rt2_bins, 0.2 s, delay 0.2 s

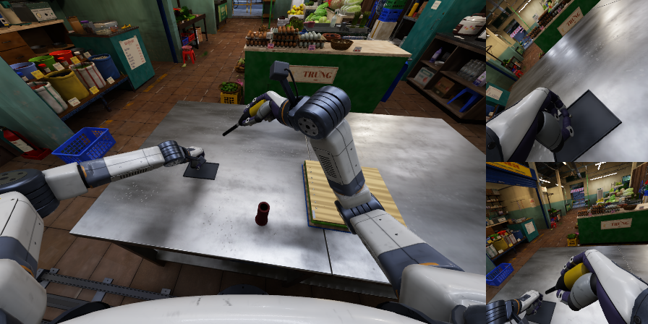R 540 -15 337, 25 71 -65, 97 -23 13, 27, tips 15 24 124, 24 65 125, 5 67 125, -10 43 56, -22 42 51. L 623 199 24, 6 -2 -100, -96 26 -7, 0, tips 18 -41 106, 19 -54 107, 7 -44 65, -10 -42 58, -21 -41 52. Base. Head 0 48. Camera 129 0 597, 67 0 -74, 0 -100 0

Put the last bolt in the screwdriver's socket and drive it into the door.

0 128 128 128 128 128 128 224 128 128 128 128 128 128 128 128 128 128 128 128 128 128 128 128 128 128 128 128 128 255 128 128 128 129 128 128 128 128 128 128 128 128 128 128 128 128 128 128 128 128
